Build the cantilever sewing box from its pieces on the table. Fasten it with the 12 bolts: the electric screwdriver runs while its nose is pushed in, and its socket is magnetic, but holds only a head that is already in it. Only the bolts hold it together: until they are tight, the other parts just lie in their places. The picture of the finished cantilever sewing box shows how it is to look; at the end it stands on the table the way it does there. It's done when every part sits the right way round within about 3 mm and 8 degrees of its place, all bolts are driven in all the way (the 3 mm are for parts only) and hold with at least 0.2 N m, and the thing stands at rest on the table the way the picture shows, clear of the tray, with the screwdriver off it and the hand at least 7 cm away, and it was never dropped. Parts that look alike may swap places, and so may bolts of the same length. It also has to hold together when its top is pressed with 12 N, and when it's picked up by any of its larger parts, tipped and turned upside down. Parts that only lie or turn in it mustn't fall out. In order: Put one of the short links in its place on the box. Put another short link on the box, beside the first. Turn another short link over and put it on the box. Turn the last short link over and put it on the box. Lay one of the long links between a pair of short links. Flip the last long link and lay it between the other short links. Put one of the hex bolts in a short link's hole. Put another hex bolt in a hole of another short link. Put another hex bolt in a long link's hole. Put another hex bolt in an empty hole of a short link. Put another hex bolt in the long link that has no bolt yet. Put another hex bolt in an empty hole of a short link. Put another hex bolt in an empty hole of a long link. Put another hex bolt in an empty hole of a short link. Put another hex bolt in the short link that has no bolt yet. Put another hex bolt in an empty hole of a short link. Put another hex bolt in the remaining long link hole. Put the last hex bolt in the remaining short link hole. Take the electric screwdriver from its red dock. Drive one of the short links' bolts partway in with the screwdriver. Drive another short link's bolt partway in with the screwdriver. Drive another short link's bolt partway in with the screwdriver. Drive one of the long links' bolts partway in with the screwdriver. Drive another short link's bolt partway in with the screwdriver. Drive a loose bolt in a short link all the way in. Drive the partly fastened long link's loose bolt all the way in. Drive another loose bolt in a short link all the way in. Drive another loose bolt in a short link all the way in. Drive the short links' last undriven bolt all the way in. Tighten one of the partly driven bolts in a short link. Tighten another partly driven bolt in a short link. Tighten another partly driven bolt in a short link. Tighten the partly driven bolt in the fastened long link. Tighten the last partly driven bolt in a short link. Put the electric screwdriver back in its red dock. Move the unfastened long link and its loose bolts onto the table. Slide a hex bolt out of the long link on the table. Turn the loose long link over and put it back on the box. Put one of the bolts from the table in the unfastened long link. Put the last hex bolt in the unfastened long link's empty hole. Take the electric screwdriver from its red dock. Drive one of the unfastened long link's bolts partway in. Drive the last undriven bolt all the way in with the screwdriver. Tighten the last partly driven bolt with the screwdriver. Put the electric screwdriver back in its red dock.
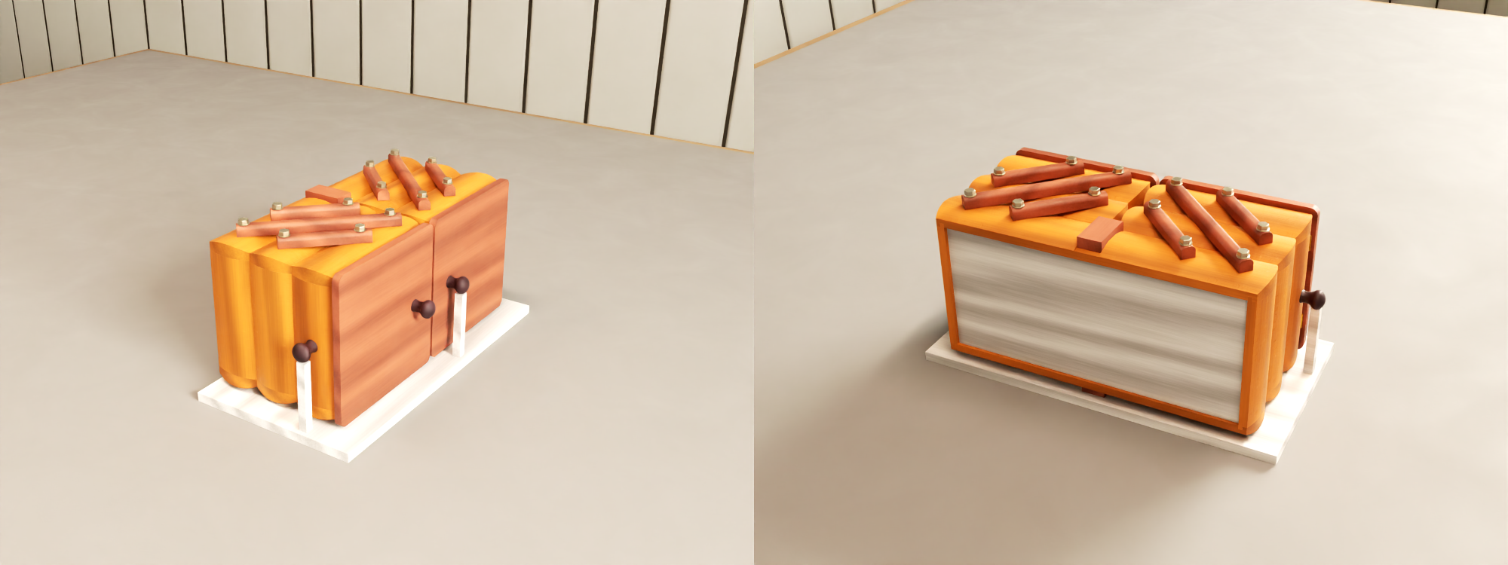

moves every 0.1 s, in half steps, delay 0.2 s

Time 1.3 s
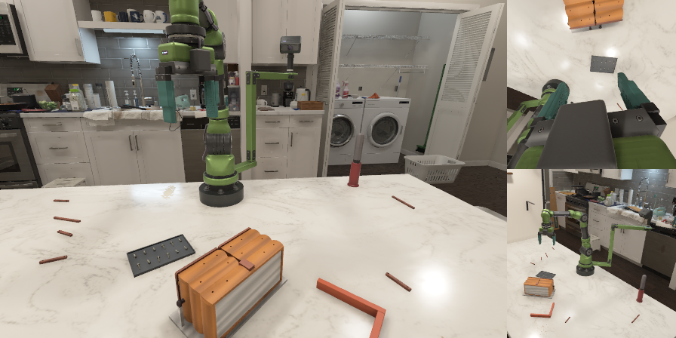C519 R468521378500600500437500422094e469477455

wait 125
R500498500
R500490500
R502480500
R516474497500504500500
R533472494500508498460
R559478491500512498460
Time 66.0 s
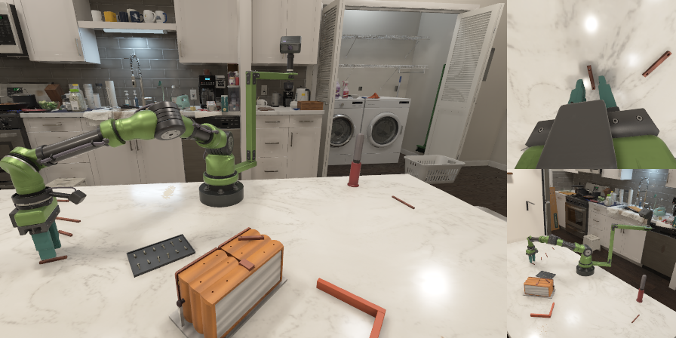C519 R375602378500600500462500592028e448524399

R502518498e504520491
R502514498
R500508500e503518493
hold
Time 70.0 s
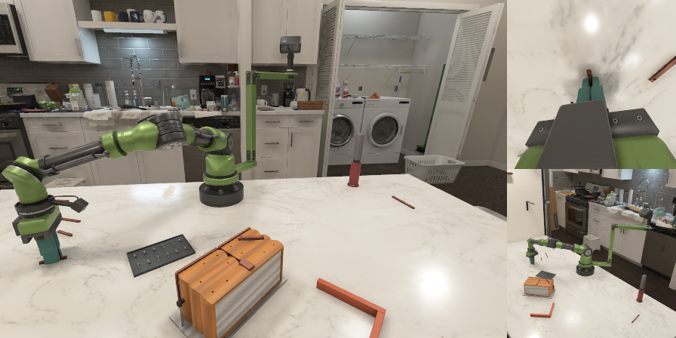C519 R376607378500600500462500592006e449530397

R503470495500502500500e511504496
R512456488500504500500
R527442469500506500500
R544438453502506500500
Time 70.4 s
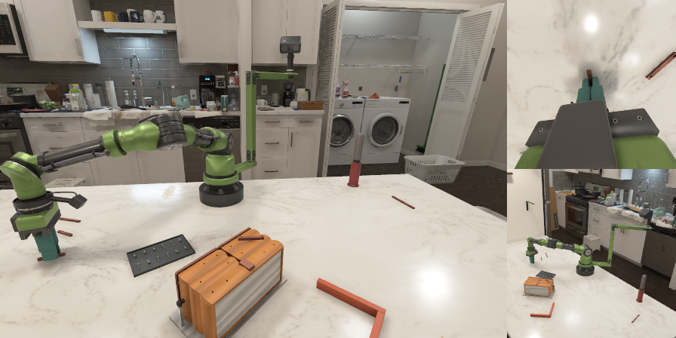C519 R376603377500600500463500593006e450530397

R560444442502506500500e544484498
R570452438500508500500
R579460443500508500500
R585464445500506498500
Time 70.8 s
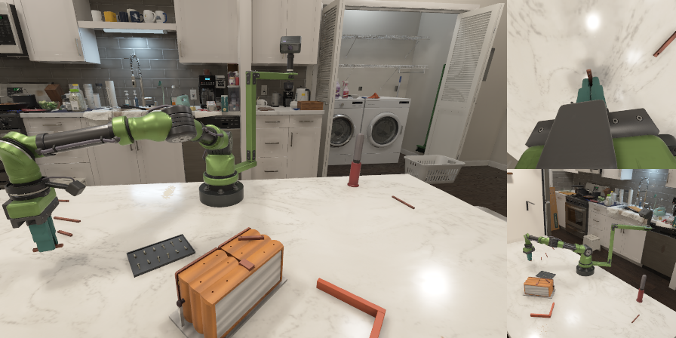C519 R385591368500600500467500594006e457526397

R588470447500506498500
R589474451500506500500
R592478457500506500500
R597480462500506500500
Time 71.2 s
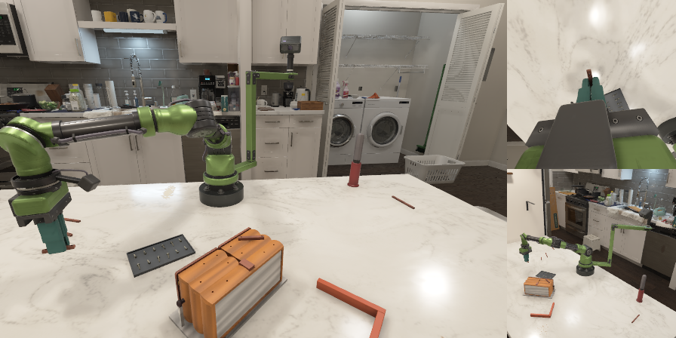C519 R405582354500600500473500596006e472522397

R600482469500506500500e565500510
R601484475500506498500
R604488479500506498500
R606488480
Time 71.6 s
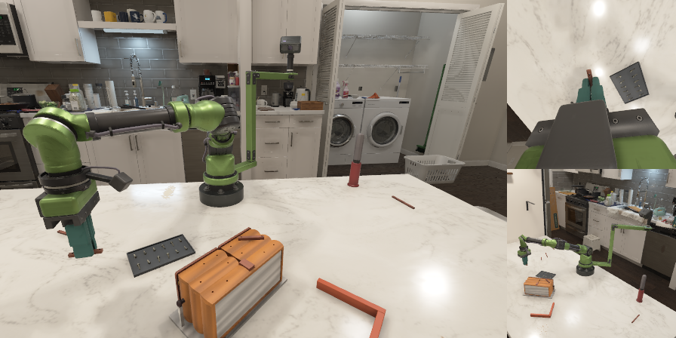C519 R424578347500600500476500597006e482521399

R605490487500504500500e563506521
R602490493500506500500
R604492499500506500500
R607492505502506500500
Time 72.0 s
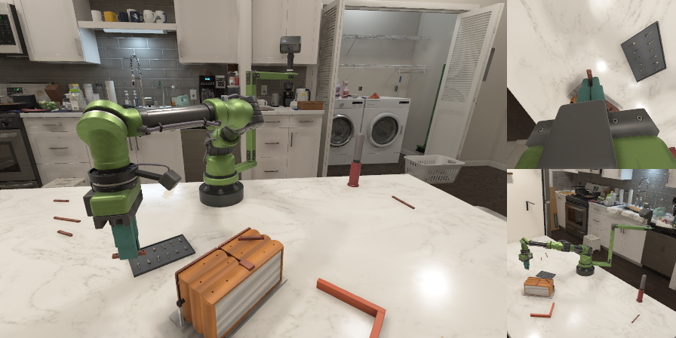C519 R450575343500600500481500598006e500522405

R608492511502506500500
R606494515500506498500e560508540
R603498519500508498500
R600504522500508500500
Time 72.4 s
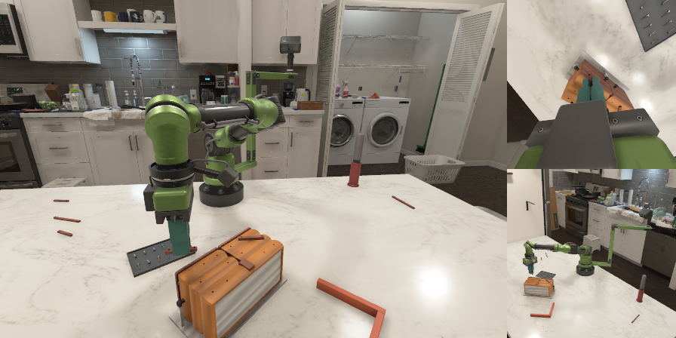C519 R473573345500600500485500599006e514522413

R588510526500506500500
R575516529502506500500
R549520521502506500500
R527522511500506500500e521522512
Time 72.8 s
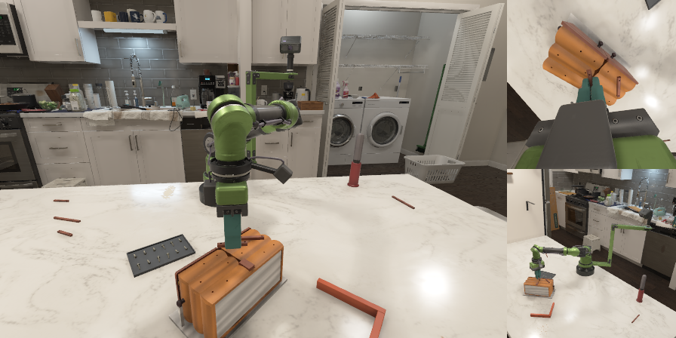C519 R492574349500600500490500600006e522524421

R509522504
R502518502
R500510500
hold
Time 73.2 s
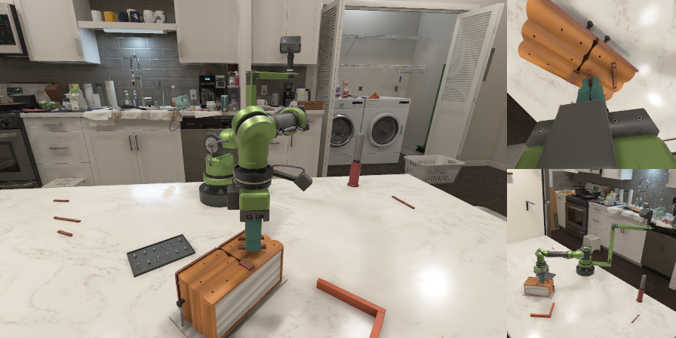C519 R499579352500600500494500600006e528528424

hold
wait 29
R500502500
R500504500
R500506500
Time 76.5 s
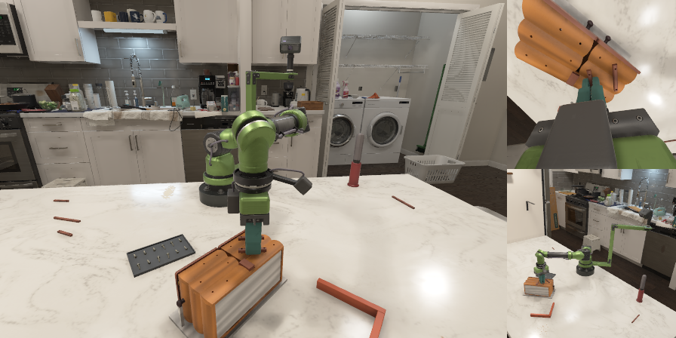C519 R499580352500600500494500600006e528528424

hold
R500502500
R500502500
hold
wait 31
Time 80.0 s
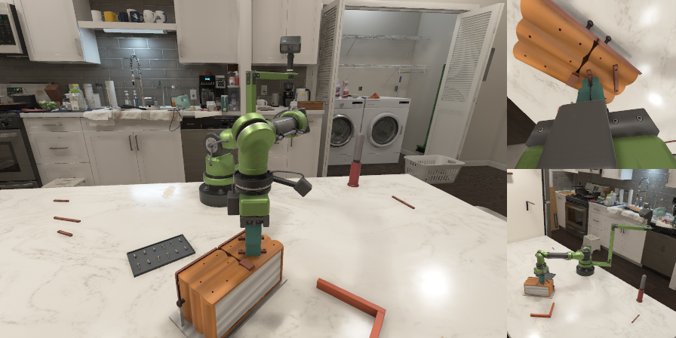C519 R499581352500600500494500600006e528529424

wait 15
R500502502500500500514
R500502502500500500506
hold
hold
hold
hold
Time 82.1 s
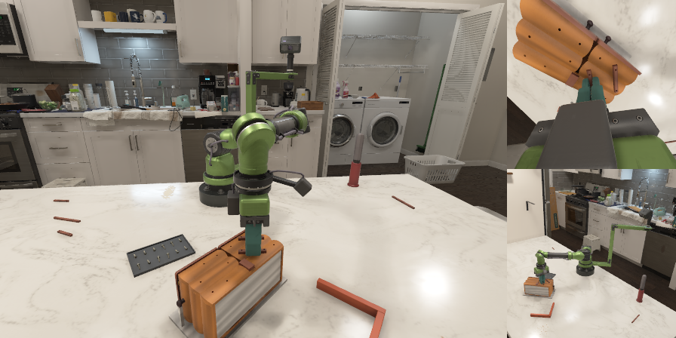C519 R499581352500600500494500600012e528529424

hold
R500492500
R500478500
R488472500
R468472502500502500516
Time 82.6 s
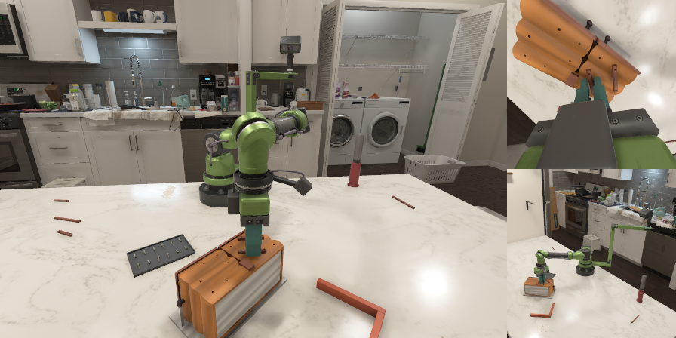C519 R499580352500600500494500600012e528529425

R442478507500506500500
R415484514500510500500e476484482
R401488516500512500500
R399492517500514500500
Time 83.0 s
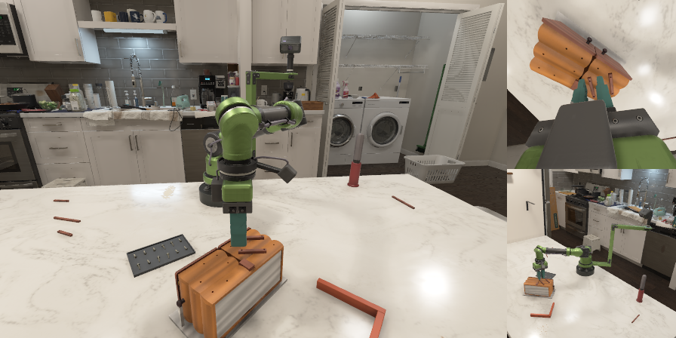C519 R487574354500600500498500600028e524523422

R400498519500514500500
R398504521500514502500e464494468
R398506523500516502500
R399506525500516502500
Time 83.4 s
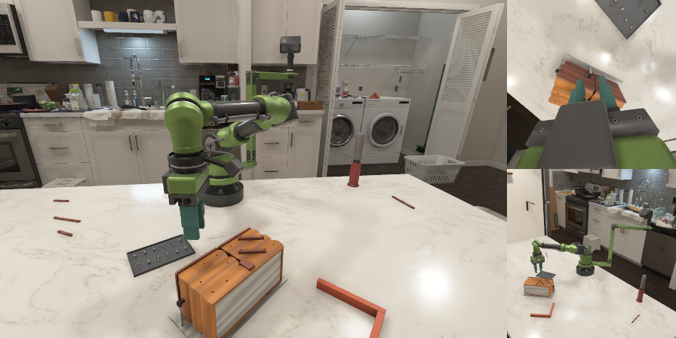C519 R468573357501600500508500600028e518520418

R401506526500516502500e457498467
R402508528501514504500
R400510533499514504500
R403508536499514504500e454504472
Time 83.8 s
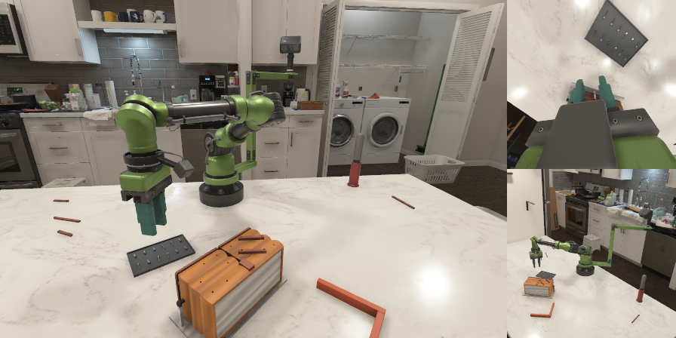C519 R445575363499600500520500598028e509519411

R403510538499514506500
R401514539499512506500
R404516540499510506500
R408514543499508508500e447510477
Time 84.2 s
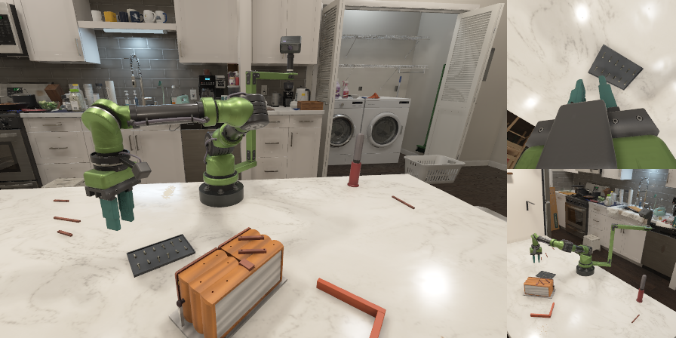C519 R424577371496600500530501596028e498520405

R411516545499506508500
R411516545499504508500
R411518547499504508500e440512483
R411520549499502508500
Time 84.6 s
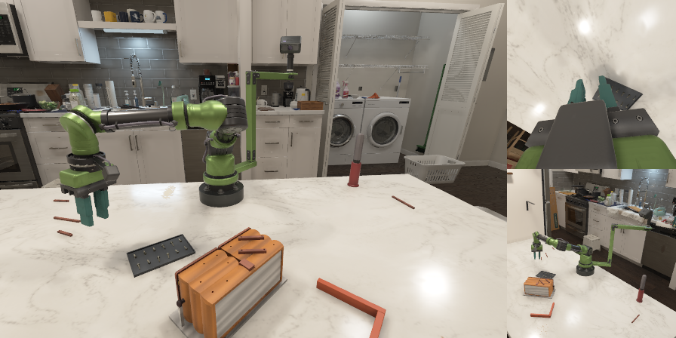C519 R401581382490600500535504594028e483521399

R412526551501500506500
R412530551499500506500e429518491
R414534553499500508500
R420538553
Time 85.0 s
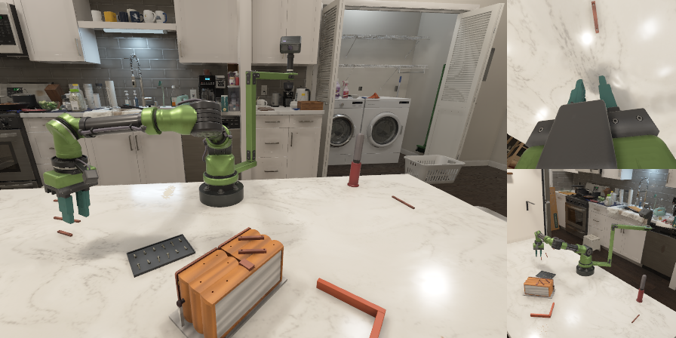C519 R384586391486599500536505593028e471523397

R432544549499500506500
R445548541e449530497
R464544527
R482536512
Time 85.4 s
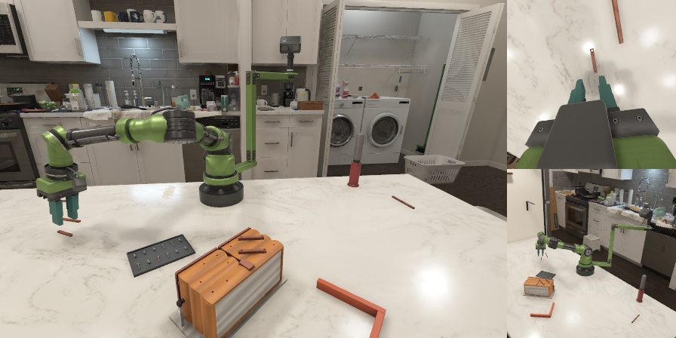C519 R366596404482598499535507593028e453529396

R494522503
R500508500
hold
hold
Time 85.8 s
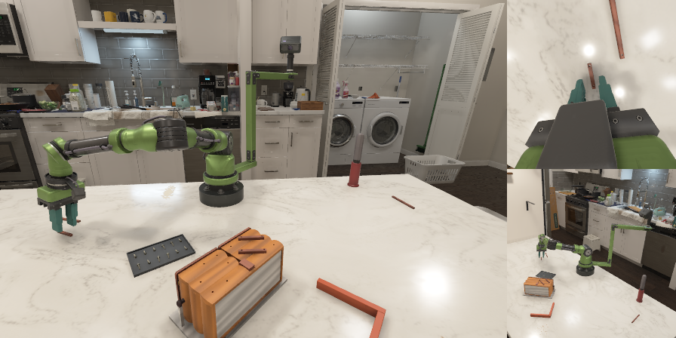C519 R364601405482598499535507593028e451532396

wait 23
R500500500500500500492
R499504494
R495510487
R495514483
R495514483
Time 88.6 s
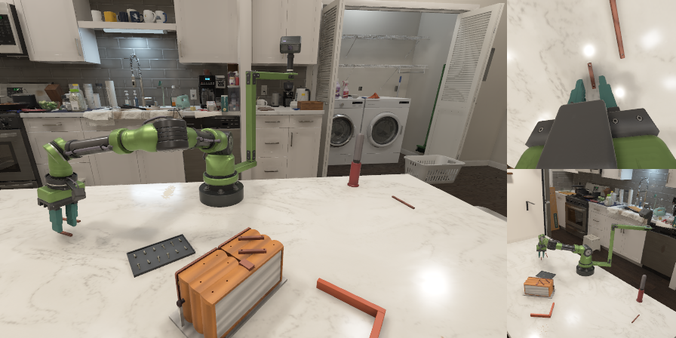C519 R364602405482598499535507593028e451533396

R496514491
R500514500
R501510508
R504506511
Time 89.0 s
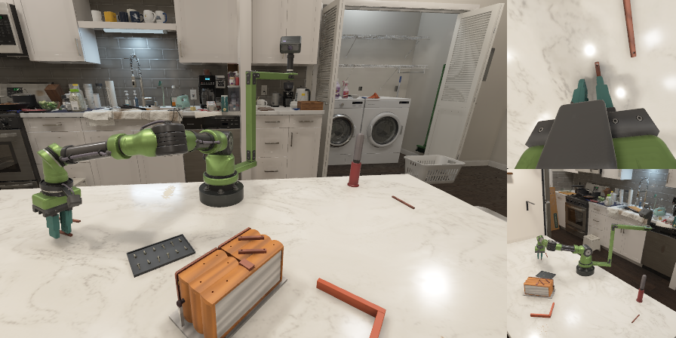C519 R363605401482598499535507593020e450535395

R505506513
R504506511
R504506511
R504504511
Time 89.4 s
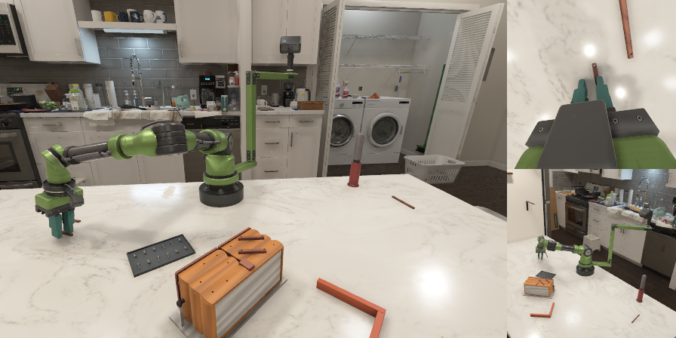C519 R363605403482598499535507593020e450535395

R504494509
R503486508
R501488504
hold
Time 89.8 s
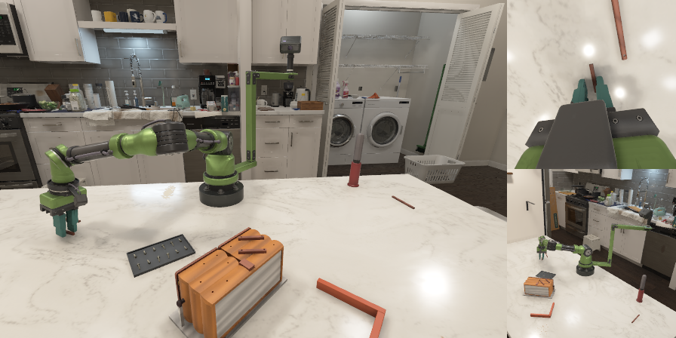C519 R364605405482598499535507593020e450534395

hold
hold
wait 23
R499500496
R496500489
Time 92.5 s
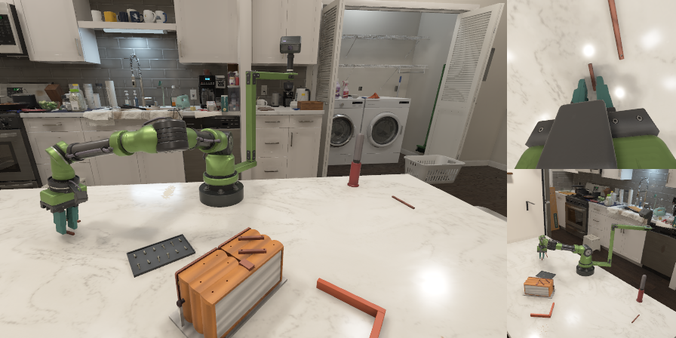C519 R364604406482598499535507593020e451533396

R495500483e499514496
R494500479
R495504485
R497510496
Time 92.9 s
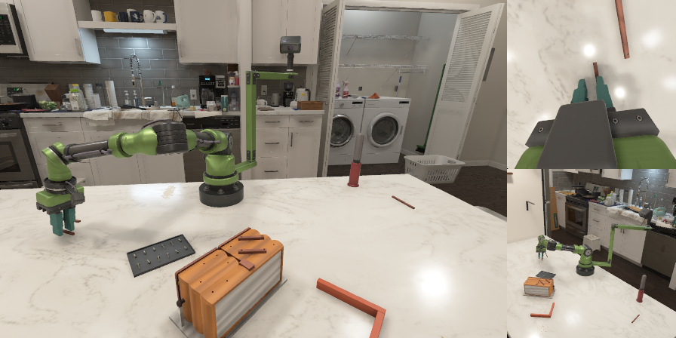C519 R363604403482598499535507593020e450534395

R501510506
R504506509
R505506513
R505508513
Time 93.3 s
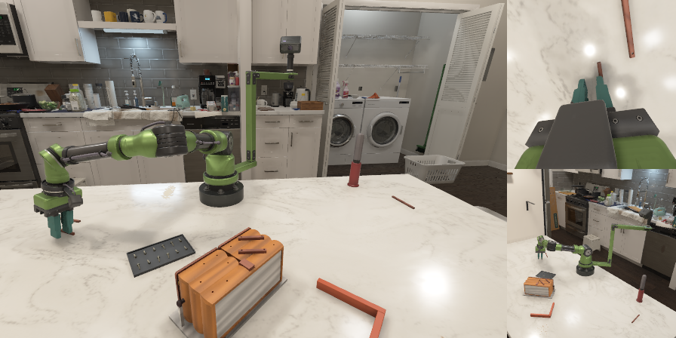C519 R363605402481598499535507593020e450535395

R505508513
R505508513
R505500513
R508494519
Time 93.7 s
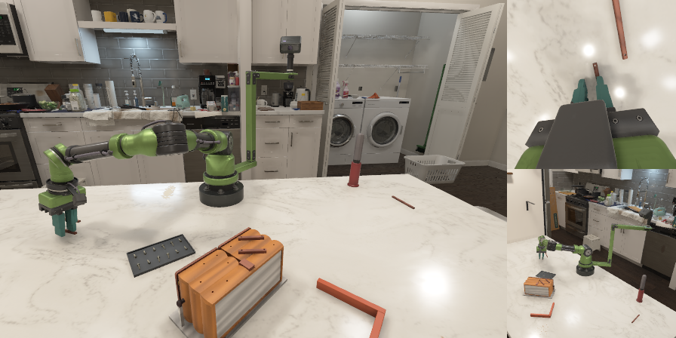C519 R364605405482598499535508593020e450534395

R506492513
hold
R500498502
hold
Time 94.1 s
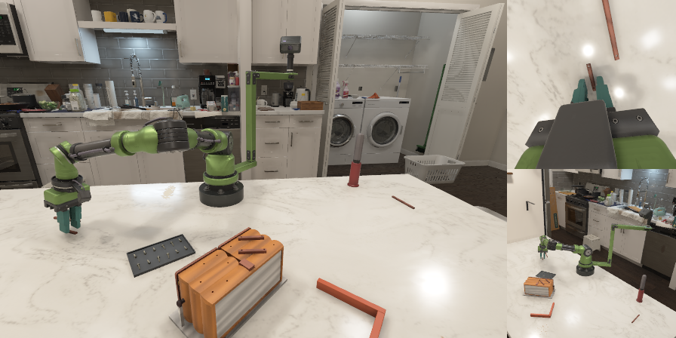C519 R365604408482598499535507593020e451533395

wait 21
R500504500502498500500
R500510500502496502500
R500512500500496502500
R500508498500496500500
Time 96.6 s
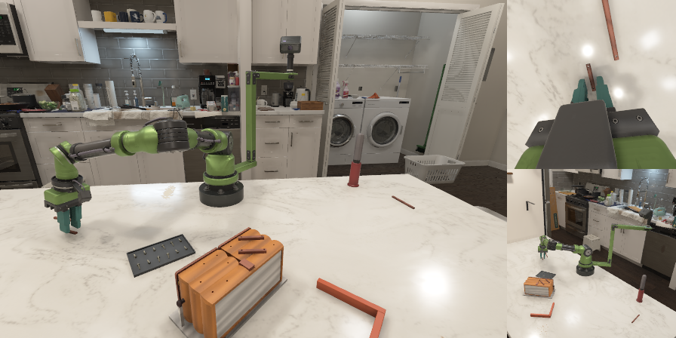C519 R365605408482598500534506594020e451533395

R500506500
R500504500500498500500
hold
hold
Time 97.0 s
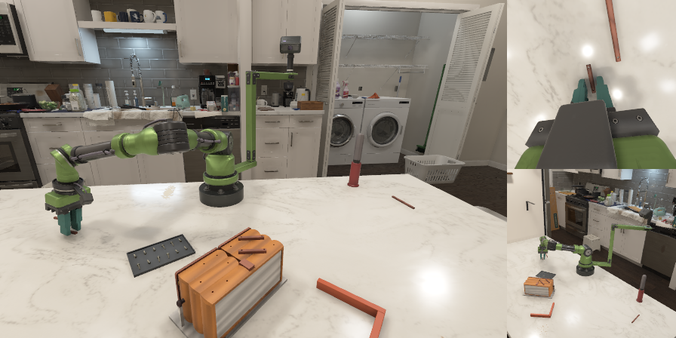C519 R365606408481598500532506594020e451534395

R500500500500500500480
hold
hold
hold
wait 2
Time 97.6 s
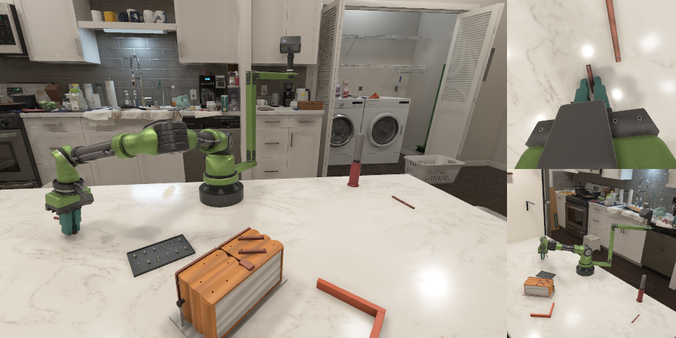C519 R365606408481598500532507595007e451534395

hold
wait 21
R500494500
R502486500
R505472495500492500500
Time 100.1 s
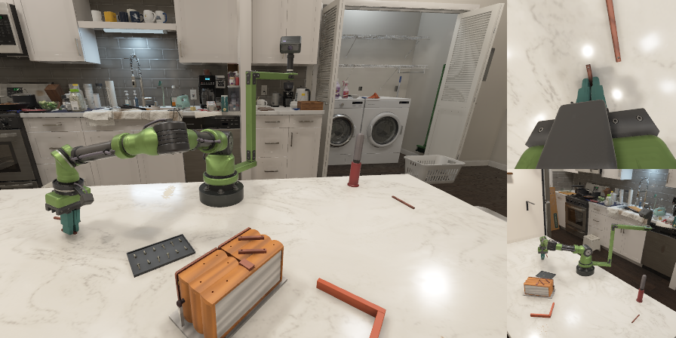C519 R365606408481598500532507595006e451534395

R510458490502484500500
R526444477502472500500e530460509
R546436461502462500500
R562442452502460500500
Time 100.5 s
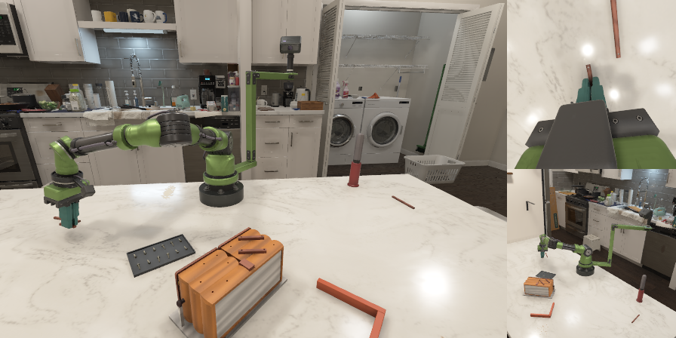C519 R367599406481598499523506597006e453529396

R574452448502460498500
R579460445502460498500e572460517
R583464444502460500500
R585470444502462500500
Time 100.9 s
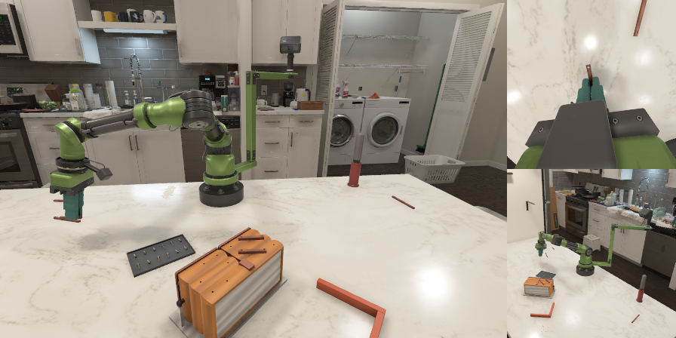C519 R383586394483598493489505599006e470516400

R583474444500462500500e566476524
R583476444500462500500
R584478446502464500500
R584480448502464500500e552484529
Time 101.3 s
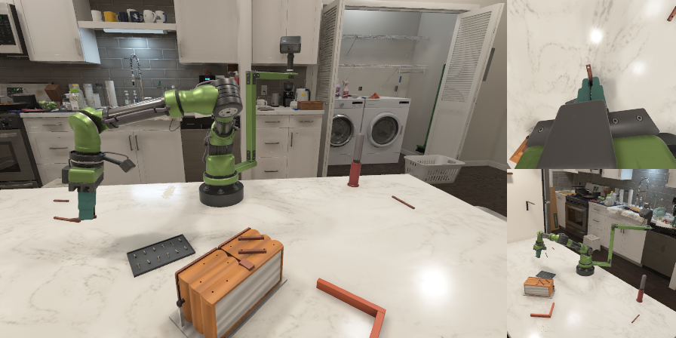C519 R400580383484598490464504593006e482512404

R584482448502464500500
R584484448500464500500
R586486449500462500500e540490527
R589488451502462500500
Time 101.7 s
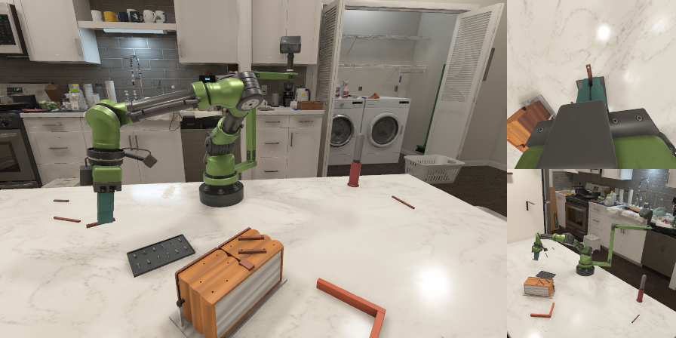C519 R421576370487598487437503578006e497507413

R589490453502464500500
R589492451500462500500
R591494451500462500500e526500520
R593496452500462500500
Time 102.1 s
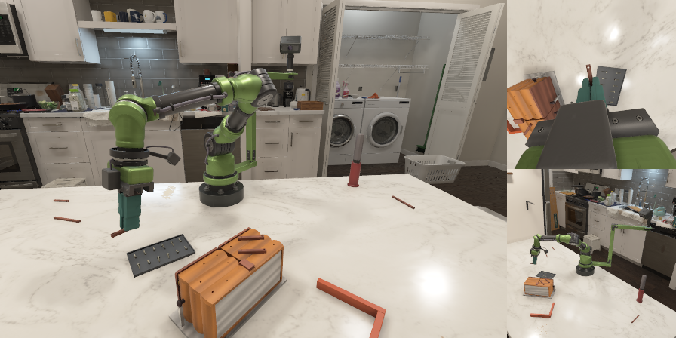C519 R440573359491598484417502556006e504505418

R595498454500460500500
R595500454500458500500e518504511
R595504454500456502500
R586510458500454502500
